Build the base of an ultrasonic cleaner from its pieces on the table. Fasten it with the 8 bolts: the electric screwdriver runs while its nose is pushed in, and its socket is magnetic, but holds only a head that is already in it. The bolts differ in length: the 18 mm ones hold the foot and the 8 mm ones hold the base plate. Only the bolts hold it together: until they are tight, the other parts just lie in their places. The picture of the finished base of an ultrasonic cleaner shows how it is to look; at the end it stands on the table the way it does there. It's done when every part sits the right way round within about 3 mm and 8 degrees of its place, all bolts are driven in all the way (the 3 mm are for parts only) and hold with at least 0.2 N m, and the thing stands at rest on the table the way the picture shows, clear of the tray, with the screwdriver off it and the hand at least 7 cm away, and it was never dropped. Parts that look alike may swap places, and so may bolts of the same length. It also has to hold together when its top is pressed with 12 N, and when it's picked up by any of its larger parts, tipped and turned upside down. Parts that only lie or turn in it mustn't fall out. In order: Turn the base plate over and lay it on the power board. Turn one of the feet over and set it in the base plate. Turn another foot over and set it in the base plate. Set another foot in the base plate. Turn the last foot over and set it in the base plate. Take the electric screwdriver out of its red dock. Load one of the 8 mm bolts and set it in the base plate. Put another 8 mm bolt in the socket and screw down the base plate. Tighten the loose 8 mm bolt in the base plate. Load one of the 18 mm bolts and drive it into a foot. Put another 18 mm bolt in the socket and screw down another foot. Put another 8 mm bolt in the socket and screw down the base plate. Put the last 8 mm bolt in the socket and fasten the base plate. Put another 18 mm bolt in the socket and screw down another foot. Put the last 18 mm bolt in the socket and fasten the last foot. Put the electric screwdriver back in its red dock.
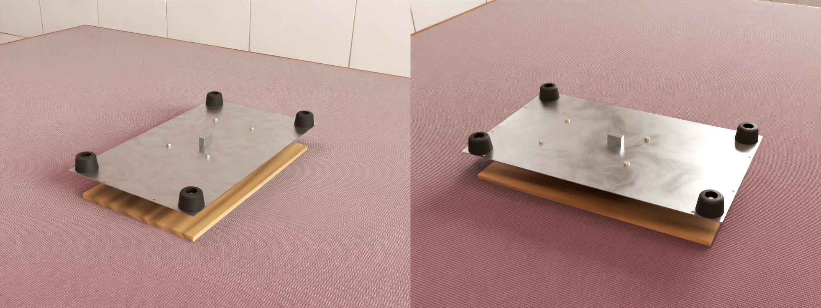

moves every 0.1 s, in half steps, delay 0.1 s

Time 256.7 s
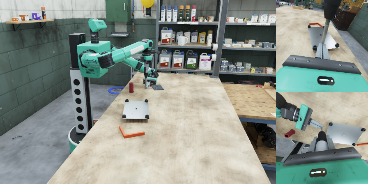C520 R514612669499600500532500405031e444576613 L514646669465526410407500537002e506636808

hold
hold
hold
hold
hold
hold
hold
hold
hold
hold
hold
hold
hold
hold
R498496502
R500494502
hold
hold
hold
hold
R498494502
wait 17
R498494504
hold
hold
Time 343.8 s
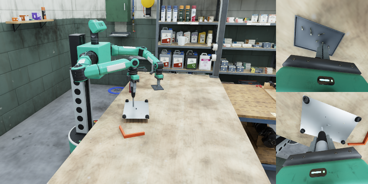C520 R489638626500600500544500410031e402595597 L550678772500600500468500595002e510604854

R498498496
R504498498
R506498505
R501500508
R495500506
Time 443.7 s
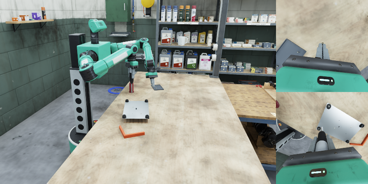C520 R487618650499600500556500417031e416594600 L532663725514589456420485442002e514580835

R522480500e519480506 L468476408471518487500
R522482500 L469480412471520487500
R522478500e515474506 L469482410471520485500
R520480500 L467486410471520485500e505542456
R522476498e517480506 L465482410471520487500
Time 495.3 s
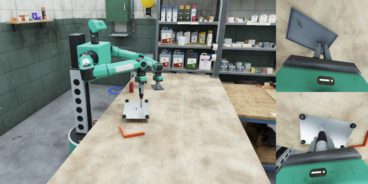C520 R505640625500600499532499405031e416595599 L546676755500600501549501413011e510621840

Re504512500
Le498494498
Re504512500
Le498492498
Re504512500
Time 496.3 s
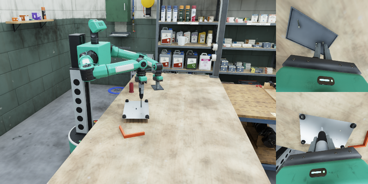C520 R505640625500600499532499405031e416595599 L546676755500600501549500413011e510621840

hold
hold
hold
L500500502
hold
hold
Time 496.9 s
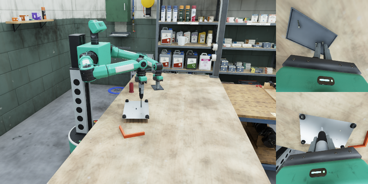C520 R505640625500600499532499405031e416596599 L546677755500600501549500413011e511622840

hold
hold
L498498502500498500503
L498500500500490500500
L500502500500484500495
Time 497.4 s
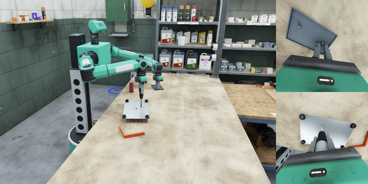C520 R505640625500600499532499405031e416596599 L546677755500600501550501413014e511622840

L500506502500482500500
L500506502500486500500
L500504502500492500500
L500502500
hold
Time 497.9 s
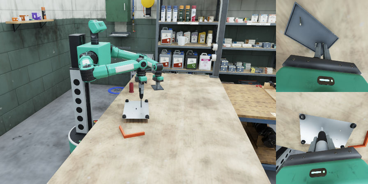C520 R505640625500600499532499405031e416596599 L547678754500600501560501420008e510623840

hold
L500498502498500500503
L500498502498500500503
L498500502500500500496
hold
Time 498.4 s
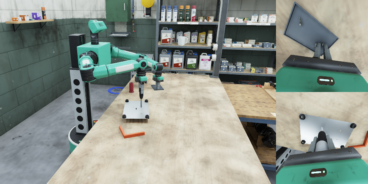C520 R505640625500600499532499405031e416596599 L547678755500600500560500420007e510623840

hold
R498508502 L500498502500500498495
hold
L500498502500500500500
hold
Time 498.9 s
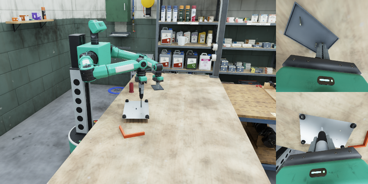C520 R505640625500600499532499405031e416596599 L547678755500600501560500420002e510623840

hold
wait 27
L498498500
L498492500
R498502502 L498484500
R498476502 L496476496500502496500
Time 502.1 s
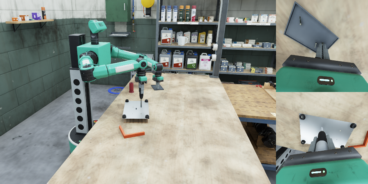C520 R505640625500600499532499405031e416596599 L546678754500600501560500420002e510623840

R497452506 L493470489501504492500
R499442512 L486466476504508484500
R502442522 L481466466504512478500
R506456535 L478472457505516472500
R509466547 L479478454507518471500
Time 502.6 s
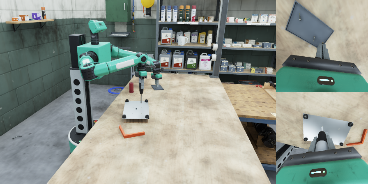C520 R505630627500600499532499405031e418593600 L544670749511599503555496417002e512619837

R512472558 L479480452507518469500
R513474564 L479478452505518468500
R513474568 L479476452505516468500
R513474568 L479478452505516468500
R513476564e542484519 L479476450505518468500
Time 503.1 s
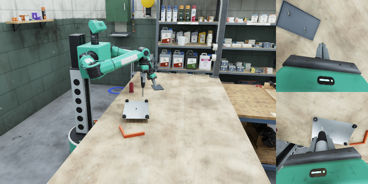C520 R509622644500600499532499405031e429591604 L539664735542591505537488408002e515614824

R516478562 L479476450507518469500
R517476564 L477476449507518469500
R517474564e544476525 L475476449505518468500
R517476564e542464525 L473478447505518468500e499464438
R517476564 L475478447505518468500e497442431
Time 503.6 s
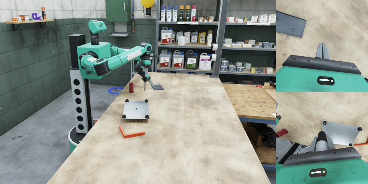C520 R513617660499600499532499405031e440584610 L533659720567574501517486402002e515608809

R517478566e545480529 L476474445505518468500e494436427
R515480564e539470530 L475476447507518469500e488434424
R515474564500500498500e535458532 L473470447507518469500e481420417
R511472566 L469472448505518468500e474432419
R511470566 L469472448505516468500e466438420
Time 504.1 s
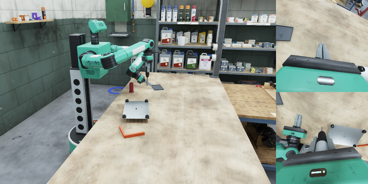C520 R518611677500600499532499405031e451576618 L527652705585551492496491401002e511588788

R512476560e538486536 L473474453507516471500e466452426
R511486547 L477476455507514473500
R508490537 L482478460505514476500
R501504524 L485490472504510484500
R500508516 L492492483501506490500
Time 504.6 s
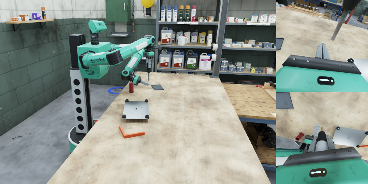C520 R521608689500600499532499405031e457573625 L521647693594531483482499402002e505581774

R499510508 L495494493
R498506504
hold
hold
hold
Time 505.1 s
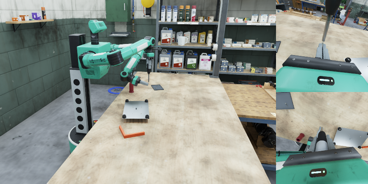C520 R521610691500600499532499405031e458575625 L521646691594527480480500402002e504581772

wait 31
R498498504
R496502504
R494506503
R496504504
R496502504
R491500505
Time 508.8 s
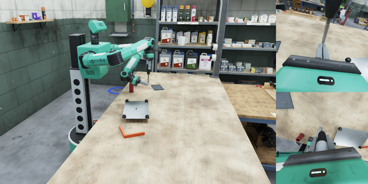C520 R520612691500600499532499405031e458575625 L521646691594527480480500402002e504581772

R490500503
R496498498 L500496502500500498500
R503498494
R506500499
R506500505
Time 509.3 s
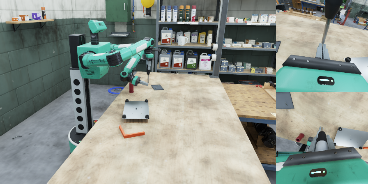C520 R520612690500600501532501405031e457576624 L521646691594527480479500402002e504581772

R497498510
R491498507
R490498501
R494498495
R500498496
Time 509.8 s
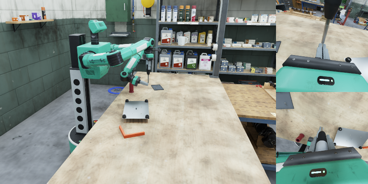C520 R520612691501600500532499405031e458576624 L520646691594527480479500402002e504581772

R502498500
R501498506
R497498510
R493498505
R494498501
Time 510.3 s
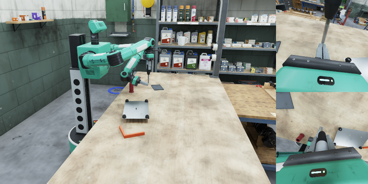C520 R520612691500600499532499405031e458576625 L521646691594527480480500402002e504581772

R496498498
R500498500
hold
hold
hold
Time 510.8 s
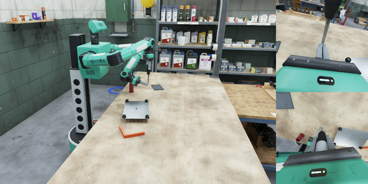C520 R520612691500600500532500405031e458576624 L521646691594527480479500402002e504581772

hold
hold
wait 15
R498498502498492502500
R498498502498480502500
R498498502500452500500
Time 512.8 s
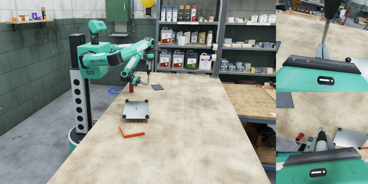C520 R520612691500600500536500407031e458576625 L521646691594527480479500402002e504581772

R498498500500420500500
R498498500498402500500e504508500
R498498502498398500500
R498498502498396500500
R498498502498398502500e502506502
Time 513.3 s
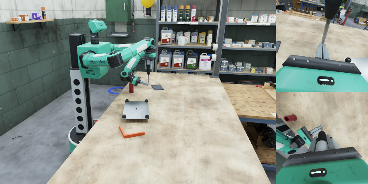C520 R520612690501600500591499459031e458578624 L521646691594527480479500402002e504581772

R498498500500458502500e496478502
R498498502500540500500
R498496504498590500500
R498498504498604502500e499484506
R498496502498602500500
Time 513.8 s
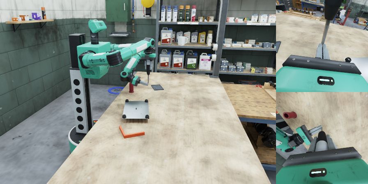C520 R520613690500600500586500449031e457575624 L521646691594527480479500402001e504581772

R496496502498600500500
R498496502498578500500
R498498502498544500500
R498498502498512500500
R498500502498488500500
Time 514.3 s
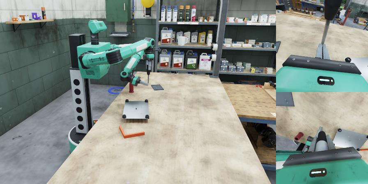C520 R520613690500600500537500407031e456572624 L521646691594527480479500402002e504581772

R498500502498482502500
hold
R498498502
R498498502
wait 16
R498496502
R498494502
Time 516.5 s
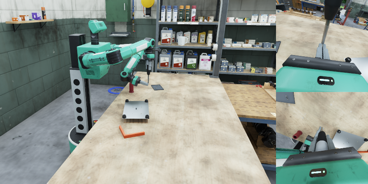C520 R520613691500600500545500411031e457573625 L521646691594527480479500402002e504581772

hold
hold
hold
hold
hold
hold
hold
hold
hold
hold
hold
hold
hold
hold
hold
hold
hold
hold
hold
hold
R498494502
hold
R498492502
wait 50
L498500504500500500514
L498500504500500500508
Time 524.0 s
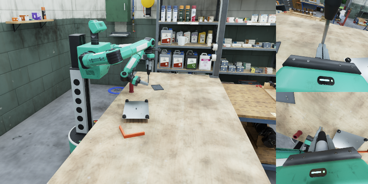C520 R520612691500600500545500411031e457572625 L521646691594526480479500402002e504581772

hold
hold
L498498502
L492498503
R498496502 L487496507500500502500
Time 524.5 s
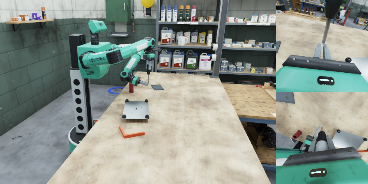C520 R520612690500600499545500411031e457572625 L520646691594526480479500402009e504581772

R496496500 L484498514499498506500
R494494495 L490502523497494510500
R490494481 L498510536496490518500e515504530
R484498464e472504475 L509514547495488524500
R476502443 L516516556495486530500
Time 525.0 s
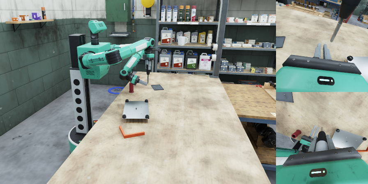C520 R519612687500600499545500411031e455573623 L519648697592536484485497401009e505581775

R470506426 L520518558494484534500
R465510414 L524524563496484536500
R466508408500500500500 L524524563496484534500
R468510408e432518459 L523524565494484534500
R466514408 L523524567494484534500
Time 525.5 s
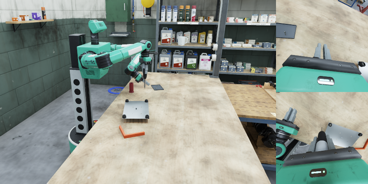C520 R511615662500600500545500411031e436578609 L525654714576564495503489401009e514586798

R464514408 L525520567494484534500e515516582
R464514408 L525520565494484534500
R465516412 L525520563494484534500
R469518414 L523522565496484534500
R471514412 L522520563494484534500
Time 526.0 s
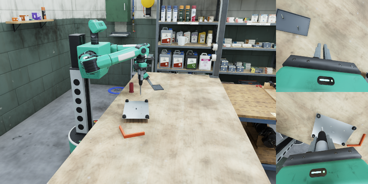C520 R502621637500600500545500411031e418583601 L532660732553585501521488403009e516591820

R467514410 L520520560494484536500e497518566
R466512408e447516488 L520520562494484536500
R466510406 L520520562494484534500
R467508410 L522520559494484534500
R469510416 L520520554496484534500
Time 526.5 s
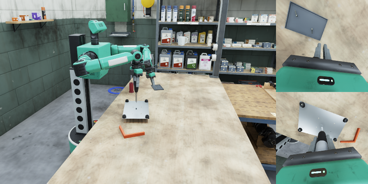C520 R494625612500600500545500411031e403588597 L537666747523597502539493408009e515597838

R474514427 L517522552497484530500
R478518439 L513524548497486526500
R484522462 L510528535496490520500
R490524481 L508526523497494512500
R494524495 L503522512499498506500
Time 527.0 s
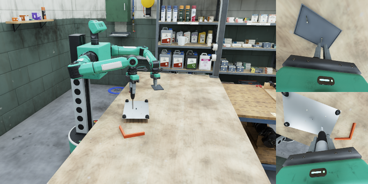C520 R489631598500600500545500411031e397590597 L541673757502600500549499413009e513602845

R496522502 L499514506
R498516504 L498506504
R498508502
hold
hold
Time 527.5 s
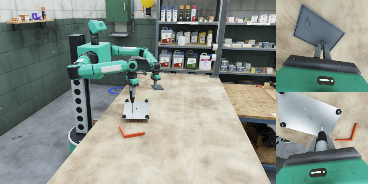C520 R489636597500600500545500411031e396592597 L541676758500600500549500413009e513604846

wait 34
R498498504
R500500504
R500500504
R498500502
hold
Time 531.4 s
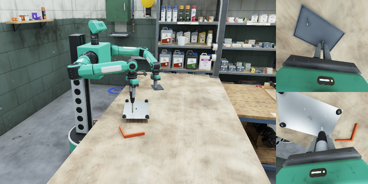C520 R489637598500600500545500411031e396592597 L541676758500600500549500413009e513604846

hold
R498496504
hold
hold
R498496502
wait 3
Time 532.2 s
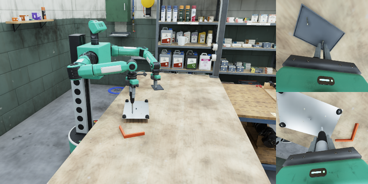C520 R488637597500600500545500411031e395592596 L541676758500600500549500413009e513604846

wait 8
R498502502
R498506502
R498506502
R498506502
R500508502
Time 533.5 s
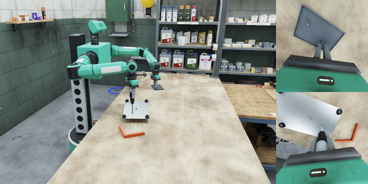C520 R488638598500600500545499411031e395592596 L541675758500600500550500413009e513604846

R500508502
hold
R498506502
hold
R498506502
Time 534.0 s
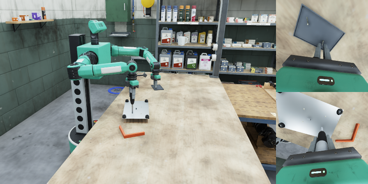C520 R489639598500600500545500411031e396592596 L541676758500600500549500413009e513604845

hold
hold
hold
hold
Re506522501
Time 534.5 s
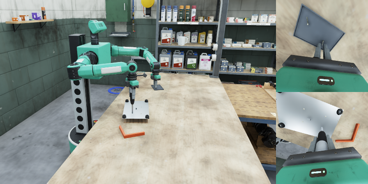C520 R489639598500600500545500411031e396593596 L541676758500600500549500413009e513604845

Le500496496
R498506502e504510500
R498506502 Le500492496
hold
hold
